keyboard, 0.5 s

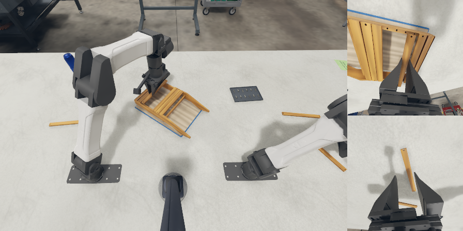R 648 568 205, -1 100 2, -89 0 -45, 44. L -102 550 484, -2 100 7, -81 -6 59, 15. Camera 1392, 0 84 55, 100 0 0

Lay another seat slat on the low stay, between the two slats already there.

R> d4 f33 s11 q2 l1 L> x10
